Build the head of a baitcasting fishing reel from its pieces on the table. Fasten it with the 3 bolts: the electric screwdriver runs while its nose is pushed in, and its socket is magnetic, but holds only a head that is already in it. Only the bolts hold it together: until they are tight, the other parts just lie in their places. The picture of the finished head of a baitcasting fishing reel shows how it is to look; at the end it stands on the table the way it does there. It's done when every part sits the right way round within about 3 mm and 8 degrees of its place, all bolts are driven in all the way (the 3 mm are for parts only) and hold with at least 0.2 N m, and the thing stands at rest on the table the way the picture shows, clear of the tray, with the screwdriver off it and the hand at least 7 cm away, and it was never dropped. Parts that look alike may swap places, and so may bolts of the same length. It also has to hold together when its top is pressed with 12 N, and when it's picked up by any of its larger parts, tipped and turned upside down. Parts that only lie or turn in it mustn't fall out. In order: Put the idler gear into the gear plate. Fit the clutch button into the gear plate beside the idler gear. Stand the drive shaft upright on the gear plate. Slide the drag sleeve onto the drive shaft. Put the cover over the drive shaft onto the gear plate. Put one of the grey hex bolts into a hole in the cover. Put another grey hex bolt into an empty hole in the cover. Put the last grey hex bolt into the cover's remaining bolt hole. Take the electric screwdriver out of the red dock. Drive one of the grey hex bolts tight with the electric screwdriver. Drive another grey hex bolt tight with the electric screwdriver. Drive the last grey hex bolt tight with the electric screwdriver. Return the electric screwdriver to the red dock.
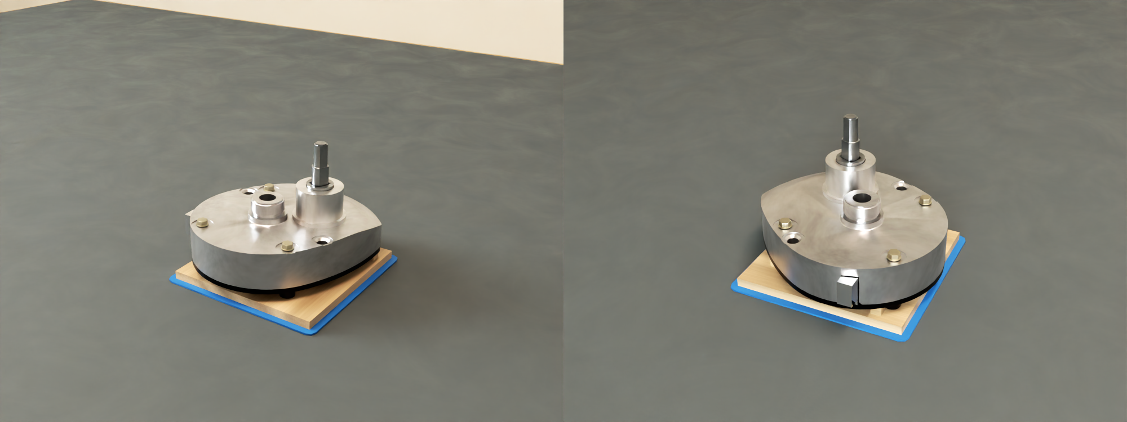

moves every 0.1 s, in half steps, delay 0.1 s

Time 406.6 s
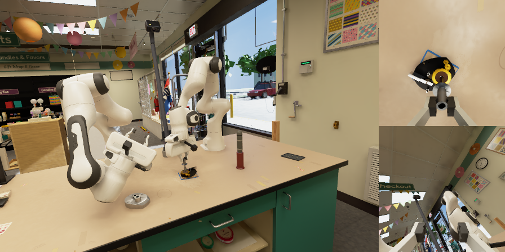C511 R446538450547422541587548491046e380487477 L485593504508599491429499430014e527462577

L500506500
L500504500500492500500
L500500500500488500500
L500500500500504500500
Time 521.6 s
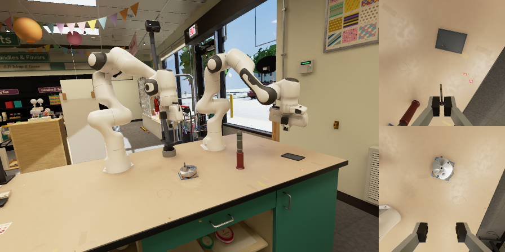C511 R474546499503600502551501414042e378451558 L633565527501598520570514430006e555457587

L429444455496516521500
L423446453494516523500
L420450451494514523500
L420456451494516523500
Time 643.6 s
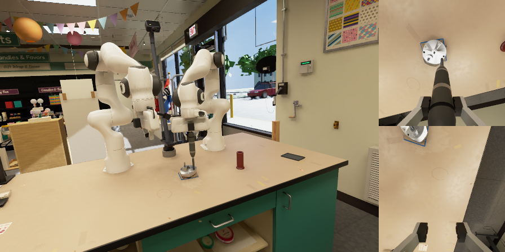C511 R453546453503600502551500414042e384451540 L497563501501600498600499507032e534453598

hold
hold
hold
hold
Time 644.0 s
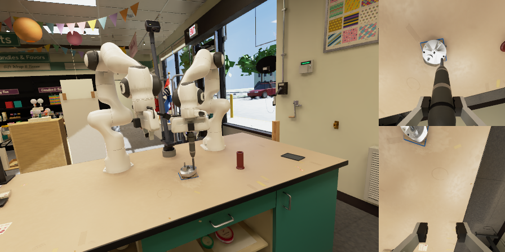C511 R453546453503600502551500414042e384451540 L497563501501600498600499507032e534453598

hold
hold
L499510504
hold
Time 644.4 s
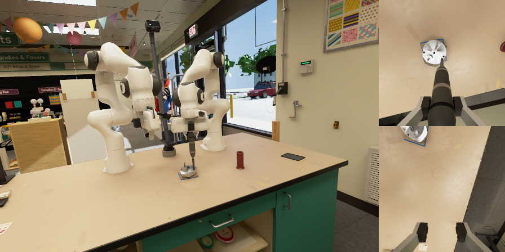C511 R453546453503600502551500414042e384451540 L497563501501600499600499507032e534453598

hold
L501510503
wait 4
L501504503
L501500503
L501494503
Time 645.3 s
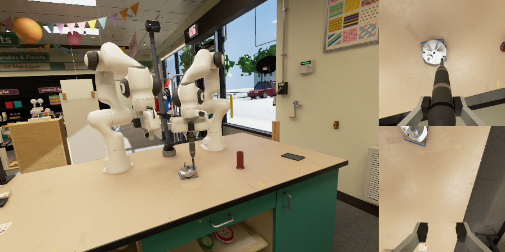C511 R453546453503600502551500414042e384451540 L497563501501600498600500507032e534453598

L502492501
L502490501
L500486500
L499480502
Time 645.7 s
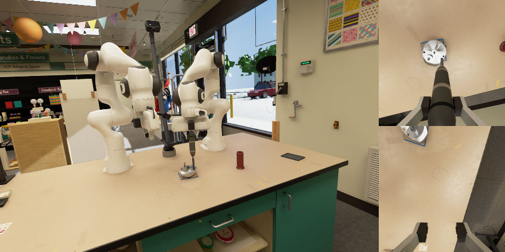C511 R453546453503600502551500414042e384451540 L498562501500600499600500507032e535453599

L500482500
L501480498
L501482498
hold
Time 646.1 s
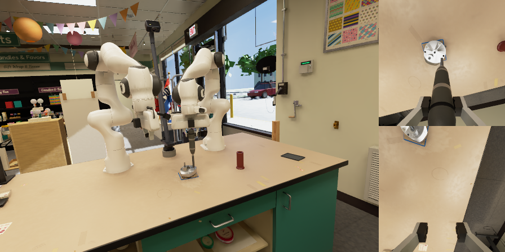C511 R453546453503600502551500414042e384451540 L498559501500600500600500507032e536452600

hold
hold
hold
hold
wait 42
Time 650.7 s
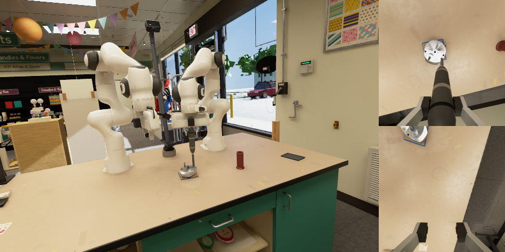C511 R453546453503600502551500414042e384451540 L498557501500600499600500507032e536452601

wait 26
L499490502
L499478502
L504460501500498500500
L512448501500496500500
L528442504500488500500
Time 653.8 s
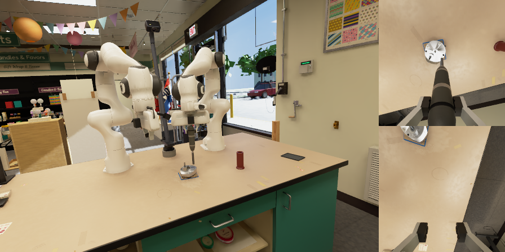C511 R453546453503600502551500414042e384451540 L498554502500600500600500507032e537452603

L545446511500480500500
L568460514500470500500
L583474512500462500500
L594488517500458500500
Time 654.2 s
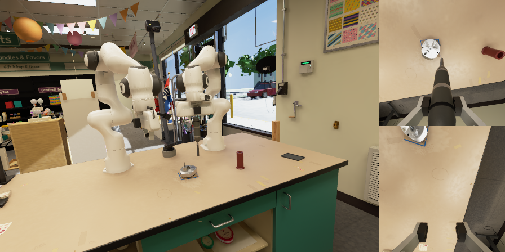C511 R453546453503600502551500414042e384451540 L510542504500600499597500525032e544450614

L601492522498458499500
L602492527499458497500e513502549
L601488529499458497500
L598488530499456497500
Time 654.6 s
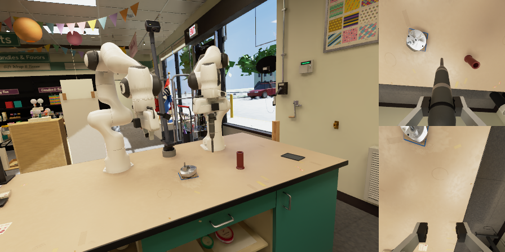C511 R453546453503600502551500414042e384451540 L528541508501600498586500551032e547451621

L598492527500456500500
L595492523500458500500
L596488521499458497500
L583490520499464497500
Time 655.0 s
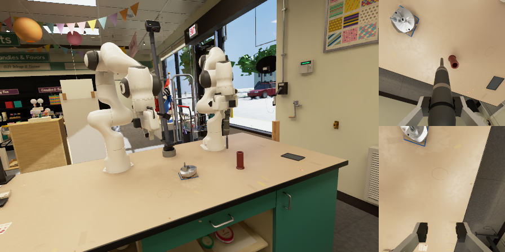C511 R453546453503600502551500414042e384451540 L549539514502600498565500576032e548451630

L568500517498470499500
L545512511500480500500
L524518507501488498500
L508518503
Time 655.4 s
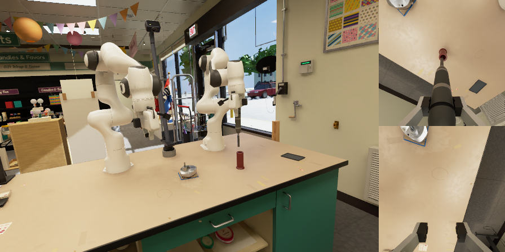C511 R453546453503600502551500414042e384451540 L565540518502600499545500589032e548452632

L500514500
L498508499
hold
hold
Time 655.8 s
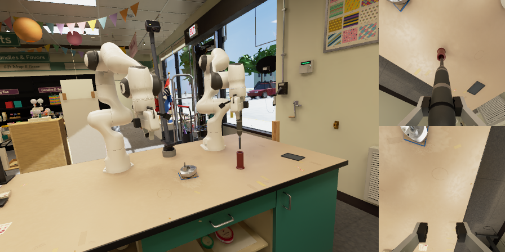C511 R453546453503600502551500414042e384451540 L565543518503600499544499590032e548452631

L500498500
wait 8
L500502500
L499510497
L499518497499500502500
L501524498
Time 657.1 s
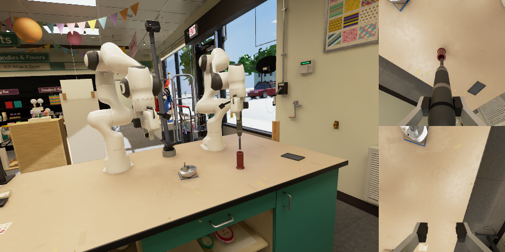C511 R453546453503600502551500414042e384451540 L565545518503600499544500590032e548451629

L503528499
L502534501
L500540500
L497550501
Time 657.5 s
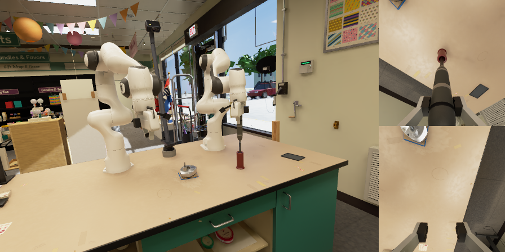C511 R453546453503600502551500414042e384451540 L566551518503600498544500590032e548451625

L494558501
L496558499
L497552501
L500538500
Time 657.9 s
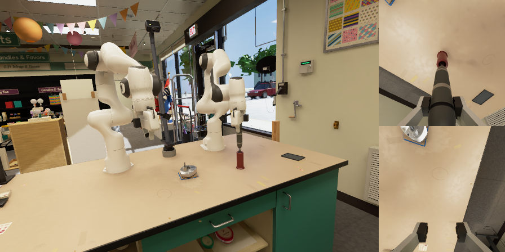C511 R453546453503600502551500414042e384451540 L565564518503600498544500590032e548451617

L502526501
L502516501
L500508500
L500504500
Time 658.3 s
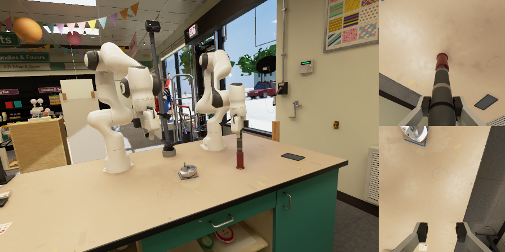C511 R453546453503600502551500414042e384451540 L565569518503600498544500590032e548451613

hold
L500502500
hold
hold
hold
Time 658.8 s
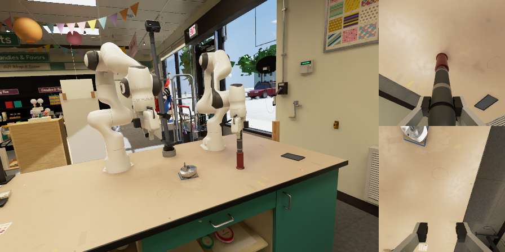C511 R453546453503600502551500414042e384451540 L565570518503600499544500590032e548451613

L498502499500500500518
hold
hold
hold
hold
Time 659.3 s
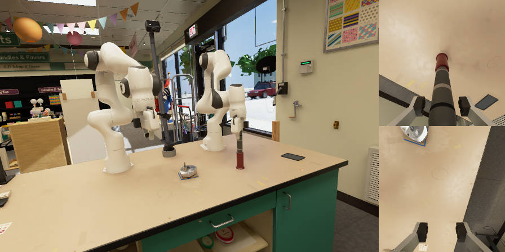C511 R453546453503600502551500414042e384451540 L565570518503600499544500590050e547451613

L502492501
L503482499
L501464498
L500448500
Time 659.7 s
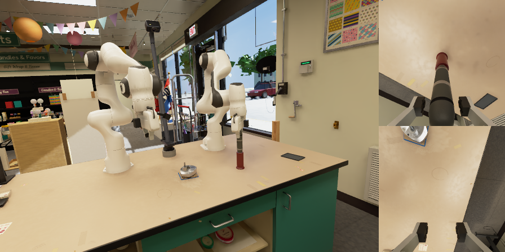C511 R453546453503600502551500414042e384451540 L565568518503600499544500590050e548451614

L500438500
L502440501
L500450500
L500462500
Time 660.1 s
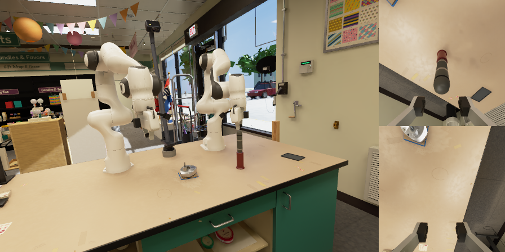C511 R453546453503600502551500414042e384451540 L565554518503600498544500590050e548451625

L498478499500500500500
hold
hold
hold
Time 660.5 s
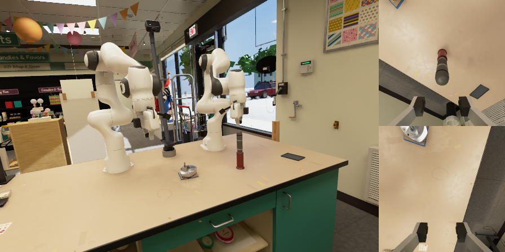C511 R453546453503600502551500414042e384451540 L565551518503600498544500590050e548451626

hold
hold
hold
hold
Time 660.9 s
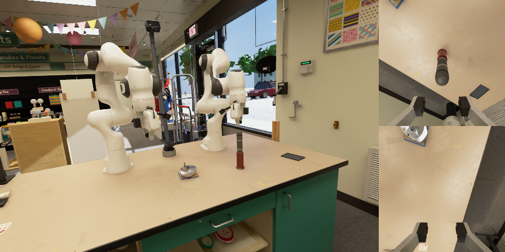C511 R453546453503600502551500414042e384451540 L565551518503600498544500590050e548451626

hold
hold
hold
hold
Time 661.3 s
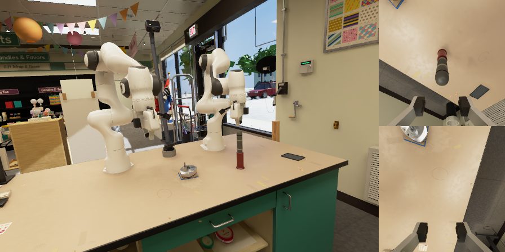C511 R453546453503600502551500414042e384451540 L565551518503600498544500590050e548451626

done
